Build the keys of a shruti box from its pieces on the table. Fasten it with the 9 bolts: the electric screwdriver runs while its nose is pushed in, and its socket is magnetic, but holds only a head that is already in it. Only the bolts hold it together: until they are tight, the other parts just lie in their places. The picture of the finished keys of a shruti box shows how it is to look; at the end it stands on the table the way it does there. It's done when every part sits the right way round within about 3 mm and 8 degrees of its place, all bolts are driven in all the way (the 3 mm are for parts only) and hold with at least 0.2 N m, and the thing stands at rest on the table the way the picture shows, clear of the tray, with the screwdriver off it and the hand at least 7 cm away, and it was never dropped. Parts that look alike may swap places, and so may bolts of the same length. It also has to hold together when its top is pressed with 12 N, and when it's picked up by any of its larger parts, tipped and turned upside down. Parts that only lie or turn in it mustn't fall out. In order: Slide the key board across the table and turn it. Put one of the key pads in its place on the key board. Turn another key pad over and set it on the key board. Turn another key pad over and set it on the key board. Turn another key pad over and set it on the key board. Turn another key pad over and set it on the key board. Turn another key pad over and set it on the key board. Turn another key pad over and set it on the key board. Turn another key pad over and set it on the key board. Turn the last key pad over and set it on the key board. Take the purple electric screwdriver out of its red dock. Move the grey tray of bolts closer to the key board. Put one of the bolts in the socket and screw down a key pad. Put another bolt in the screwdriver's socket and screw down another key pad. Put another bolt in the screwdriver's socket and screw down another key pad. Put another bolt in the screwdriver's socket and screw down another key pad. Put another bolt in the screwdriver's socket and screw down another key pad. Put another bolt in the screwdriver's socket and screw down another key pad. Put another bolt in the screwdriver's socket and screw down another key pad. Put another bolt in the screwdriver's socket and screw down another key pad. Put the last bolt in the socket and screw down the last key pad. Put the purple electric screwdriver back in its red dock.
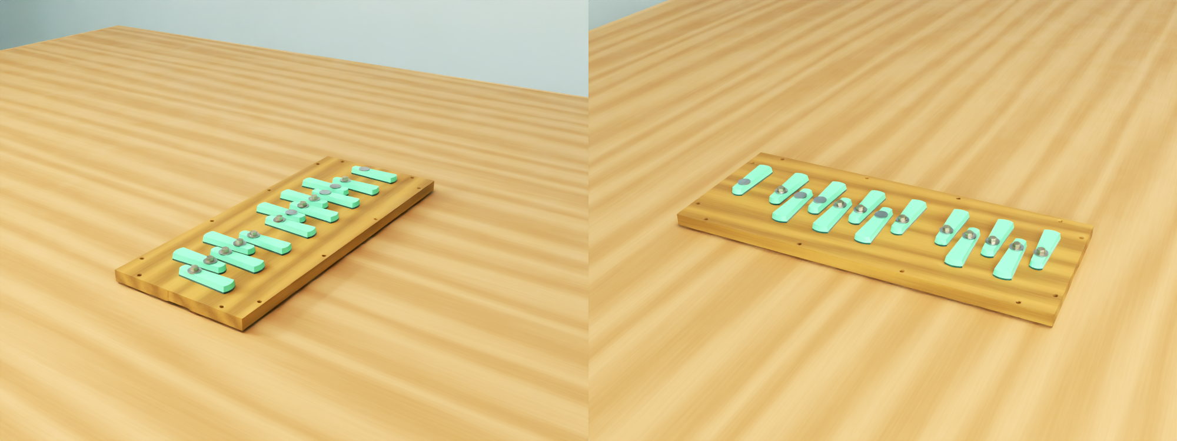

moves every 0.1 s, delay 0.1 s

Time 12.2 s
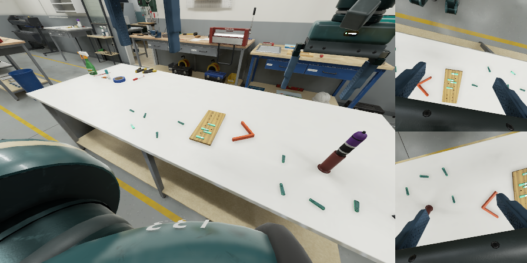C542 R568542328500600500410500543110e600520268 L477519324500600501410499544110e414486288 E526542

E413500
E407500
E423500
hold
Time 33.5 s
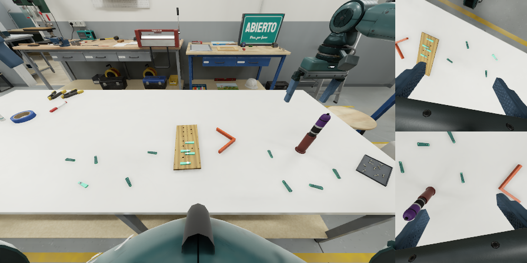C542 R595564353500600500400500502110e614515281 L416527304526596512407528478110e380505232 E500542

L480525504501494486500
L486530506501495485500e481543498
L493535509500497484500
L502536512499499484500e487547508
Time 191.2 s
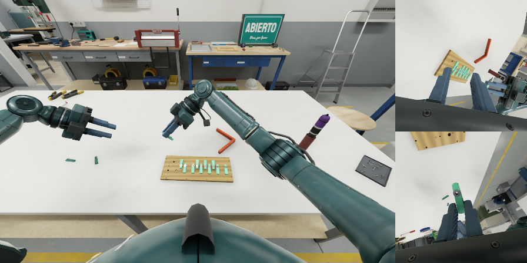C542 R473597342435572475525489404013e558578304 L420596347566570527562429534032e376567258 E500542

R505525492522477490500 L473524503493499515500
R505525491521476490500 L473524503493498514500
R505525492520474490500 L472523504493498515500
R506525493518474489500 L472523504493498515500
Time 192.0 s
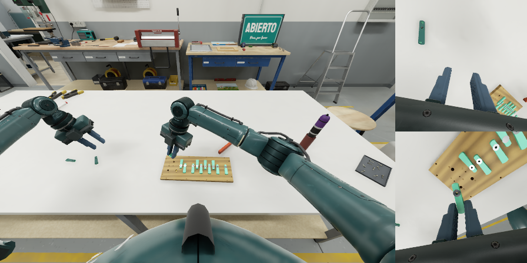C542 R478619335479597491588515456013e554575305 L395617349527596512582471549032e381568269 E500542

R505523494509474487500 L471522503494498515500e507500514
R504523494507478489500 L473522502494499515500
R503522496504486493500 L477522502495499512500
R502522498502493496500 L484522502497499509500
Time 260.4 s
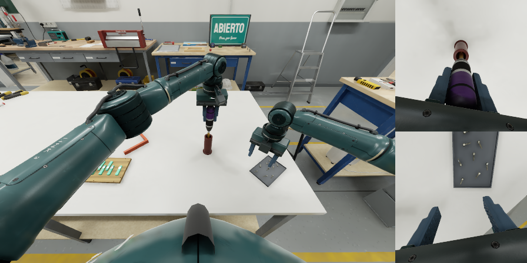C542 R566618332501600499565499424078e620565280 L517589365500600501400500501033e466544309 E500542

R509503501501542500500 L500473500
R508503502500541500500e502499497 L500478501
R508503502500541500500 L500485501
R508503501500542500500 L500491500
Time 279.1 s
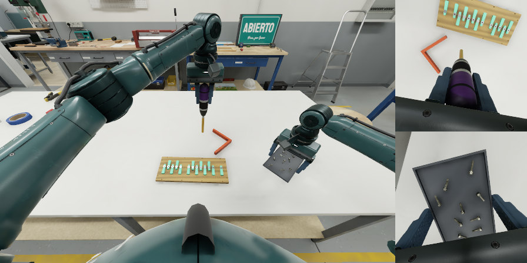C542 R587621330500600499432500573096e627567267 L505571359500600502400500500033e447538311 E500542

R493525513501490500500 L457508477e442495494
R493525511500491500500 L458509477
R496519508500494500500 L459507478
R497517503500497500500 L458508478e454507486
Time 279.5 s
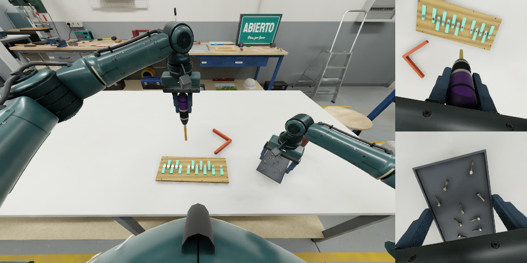C542 R584634335500600500421500562096e622573271 L485575348500600503400500501033e423539307 E500542

R499514501 L458508479
R500512500 L461508481
R501508499 L471506486
R500504499 L482503491
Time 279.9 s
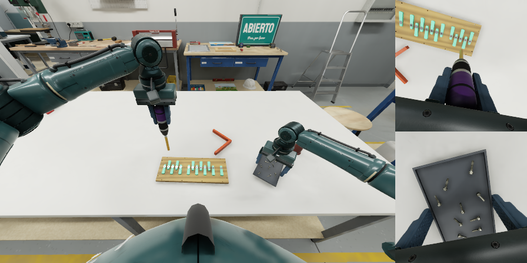C542 R584641336500600500421500561096e621576271 L469580340500600503400500500033e407543300 E500542

R499501499 L491500495
R500498500
hold
hold
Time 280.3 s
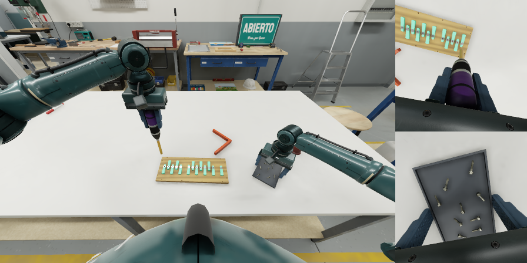C542 R584642336500600500421500561096e621576271 L467580339500600502400500500033e404543299 E500542

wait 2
R499498500
R499499500
R499501499
R500501499
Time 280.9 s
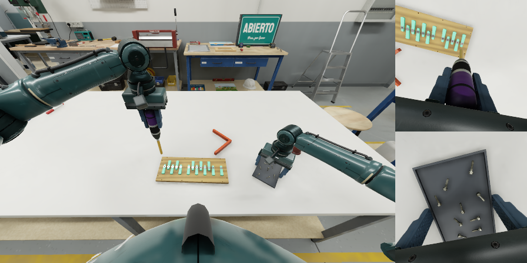C542 R584643336500600500421500561096e621577271 L467580339500600502400500500033e404543299 E500542

R500500500
R500497500
hold
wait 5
R500499500501500500514
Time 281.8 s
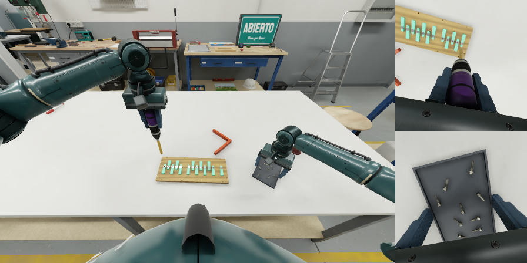C542 R584643336500600500421500561096e620577271 L467580339500600502400500500033e405543299 E500542

hold
hold
hold
R500500499
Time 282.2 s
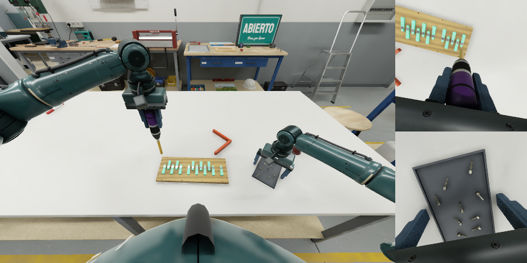C542 R584643336500600501421500561110e621577271 L467580339500600502400500500033e405543299 E500542

R500495499
R499487498500500500470
R498476497
R496468494
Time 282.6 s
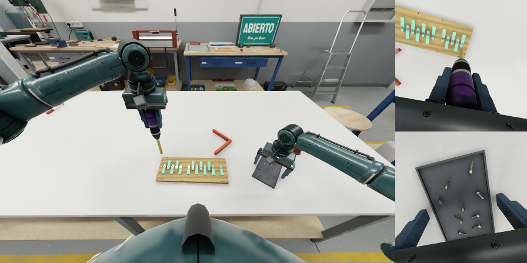C542 R584639335500600501421500561102e622575271 L467580339500600502400500500033e405543299 E500542

R493464491
R492466491
R494474493499500500500
R496484495
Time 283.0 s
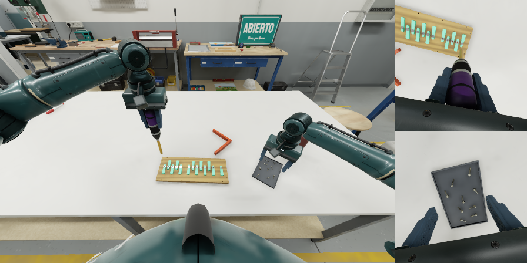C542 R581624332500600501421500561080e624571270 L467580339500600502400500500033e405543299 E500542

R499493498
hold
R500500500
hold
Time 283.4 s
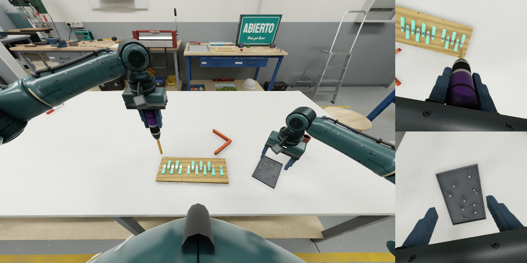C542 R580621331500600500421500561080e624570270 L467580339500600502400500500033e405543299 E500542

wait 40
R500501501500503500460
R501503503500509500460 L499499501
R503505506500517500460
R504508509500528500460
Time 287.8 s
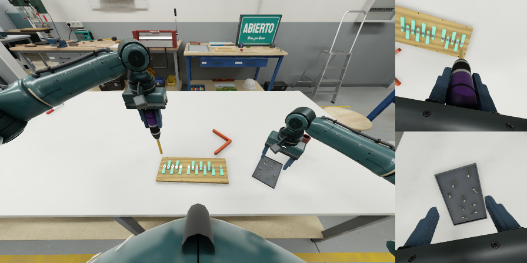C542 R581623333500600500430500572062e624571271 L466580339500600502400500501033e405543299 E500542

R506510512500537500460
R507511513500540500460e495505505
R507512513501541499465
R507512513501541499500 L500498500
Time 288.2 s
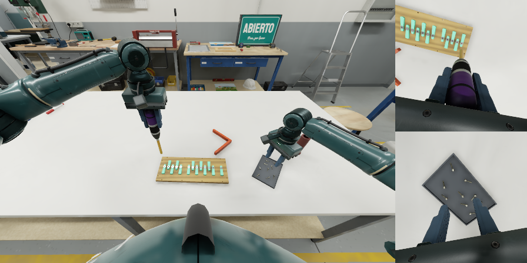C542 R584627338501600500483500599026e621574273 L466580339500600502400500500033e405543299 E500542

R505512512500538500500
R505514510500531500500
R503514507500522500500
R502511504501512500500
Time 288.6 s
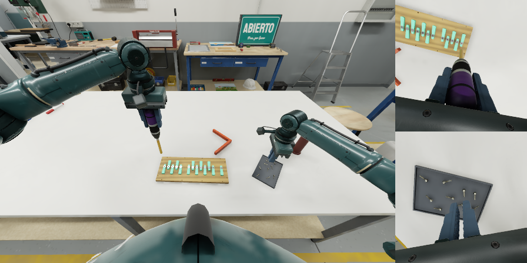C542 R586633343501600499530501595008e618578275 L466580340500600502400500500033e405543299 E500542

R501507501
hold
R500501500500500500500
R500500500
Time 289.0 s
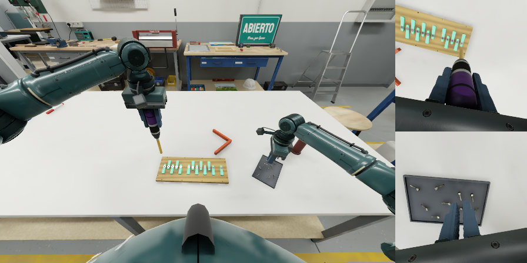C542 R586635343500600500534500594008e617578275 L466580340500600502400500500033e405543299 E500542

hold
hold
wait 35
R500503500
R500506500
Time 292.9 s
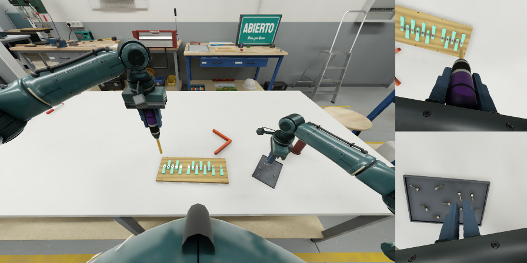C542 R586636343500600500534500594008e617579275 L466580340500600502400500500033e405543299 E500542

R500510499500501500500
R501513499
R501513499500501500500
R500511500
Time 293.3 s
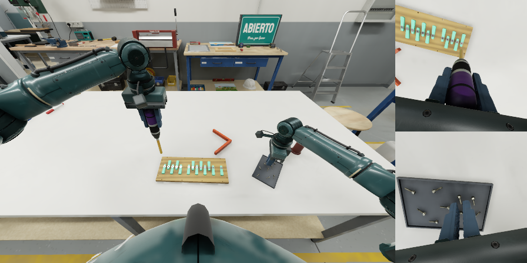C542 R586641343500600500535500594008e617580274 L466580340500600502400500500033e405543299 E500542

R500507500
R500504500
R500502500
hold
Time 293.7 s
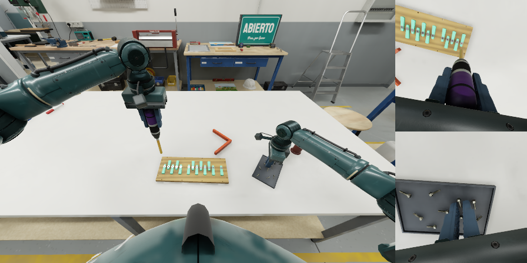C542 R586643343500600500535500594008e616581274 L466580340500600502400500500033e405543299 E500542

R500501500500500500492
hold
hold
hold
hold
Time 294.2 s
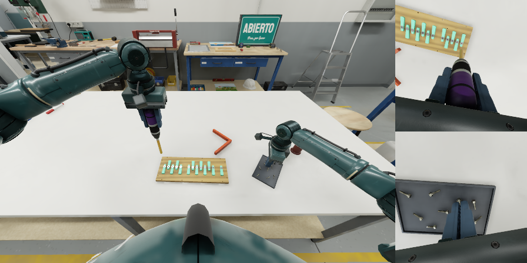C542 R586643343500600500535500594002e616581274 L466580340500600502400500500033e405543299 E500542

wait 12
R500499500 L500499499
R500495499 L500499496
R497489499500500501500 L500499495
R492483499500500503500e503493501
R482483499500499507500
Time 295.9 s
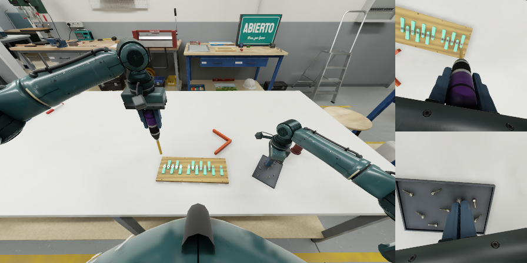C542 R585640343499600500535500594002e617580274 L466580338500600502400500501033e404543299 E500542

R467488498500497513500
R454492497501496517500
R448494497501495520500
R444494497501495522500 L500499499
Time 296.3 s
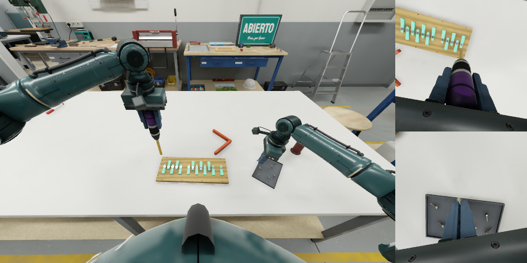C542 R569635342479598500530506595002e615583275 L466580338500600502400500500033e404543299 E500542

R444495496502495523500e491513499
R445495496503496522500
R445495498503496522500
R445496498503496522500
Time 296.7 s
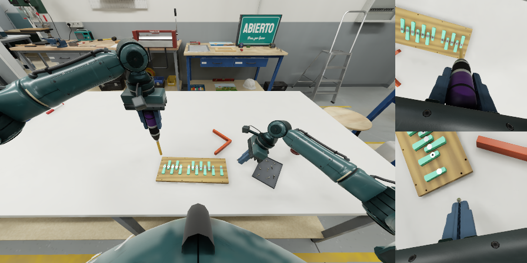C542 R541632340444583500518512598002e609590275 L466580338500600502400500500033e404543299 E500542

R446496498503496522500
R446495497504497522500
R447494496504497522500
R446493496504497522500
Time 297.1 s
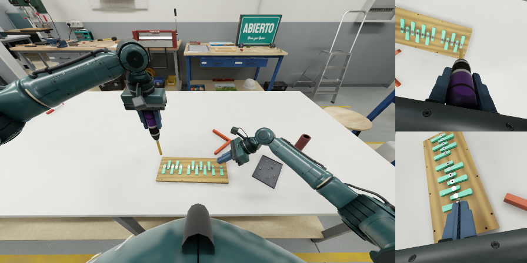C542 R517630339419559500508512599002e599600273 L466580338500600502400500500033e404543299 E500542

R447492497505498522500
R447491496505498522500
R447491496505498522500
R448492497505499522500
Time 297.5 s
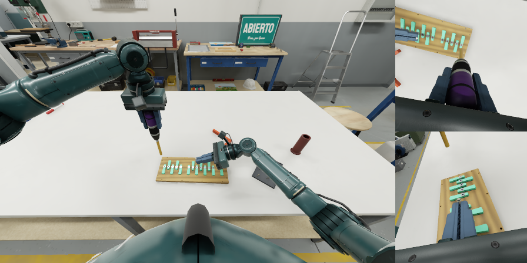C542 R496626337406533500502507600002e583609272 L466580338500600502400500500033e404543299 E500542

R449493499504500520500
R453494499504500517500
R462495499503500512500
R473497500502500507500
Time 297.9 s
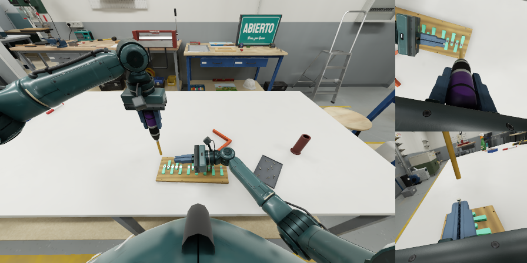C542 R475624337400505500500501600002e564613271 L466580338500600502400500500033e404543299 E500542

R483498500501500503500 L500499500
R491499500
R496500500
hold
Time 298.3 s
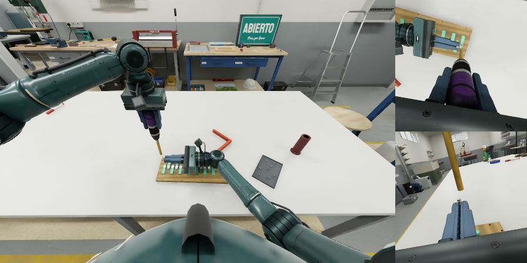C542 R468623337400500500500500600002e559613272 L466580338500600502400500500033e404543299 E500542

hold
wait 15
R499499501
R496498503
R495497503
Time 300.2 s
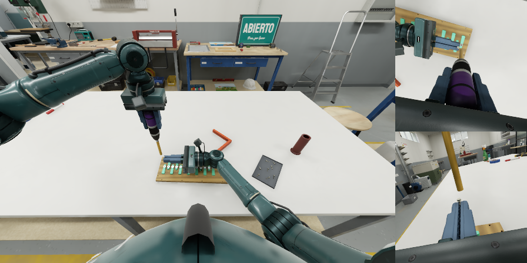C542 R467622338400500500500500600002e558612272 L466580338500600502400500500033e404543299 E500542

R496497502
R497497501
R498497500
R498497499
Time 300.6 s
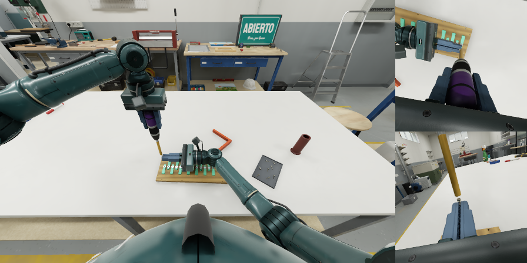C542 R466621338400500500500500600002e558612273 L466580338500600502400500500033e404543299 E500542

R499496499
R499497500
R498498500
R497498500
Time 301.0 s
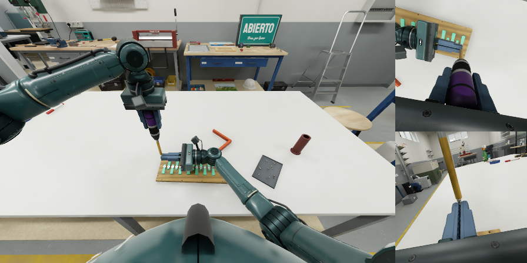C542 R465620338400501500500500600002e558612273 L466580338500600502400500500033e404543299 E500542

R497499500
R499499500500500496500
R501499500500500489500e516496508
R503498500500500489500
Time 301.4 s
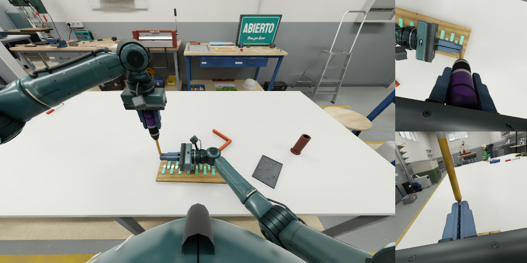C542 R465620338400506500500500600002e560611275 L466580338499600502400499500033e404543299 E500542

R503499500500500494500
R502499500500500498500 L501501500500515499500
L501501500500536500500
L501500500500546500500
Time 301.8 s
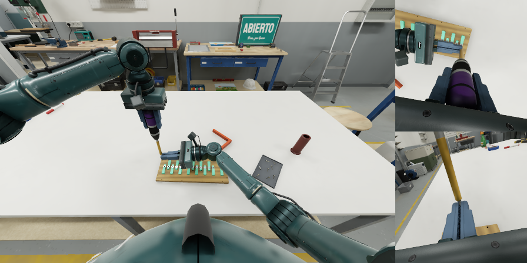C542 R466620338401515500500500600002e563610276 L467580338500600502404499526033e404544299 E500542

L501500500500549500500
L501500499500549500500e498492499
R500499500e500499501 L501500499501548500500e498487498
L501500499501519500500
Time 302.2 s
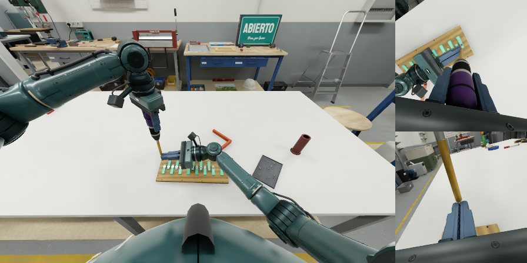C542 R466621338401515500500500600001e563610276 L467581338500600502447498585033e404542299 E500542

L500500500500479500500
L499498501500457500500
L499500501500452499500e499497499
R500500500500500500500 L499501501500465499500
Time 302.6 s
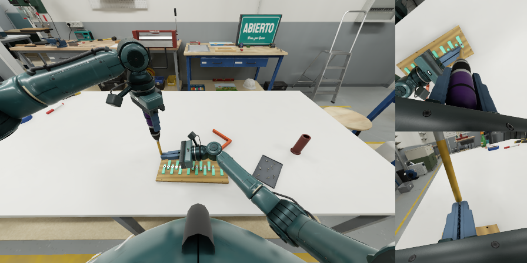C542 R466620338401515500500500600001e563610277 L467580338500600502413499549033e404540299 E500542

L500500500500485500500
hold
hold
hold
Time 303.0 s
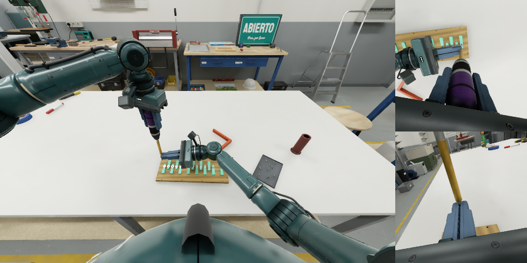C542 R466620338401515500500500600001e563610277 L467579338500600502407499537033e404540299 E500542

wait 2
R500499499500500500514
R500500499500500500508
R500500500
hold
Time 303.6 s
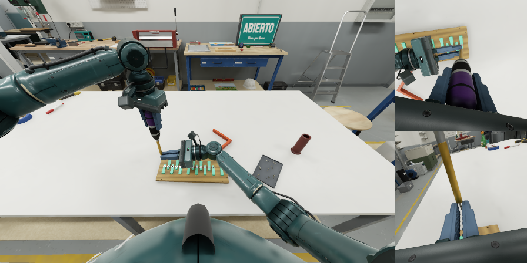C542 R466619338401515500500500600008e563610277 L467580338500600502407499537033e404540299 E500542

R500500500
R502501500
R505502500500500499500
R507507498500500496500
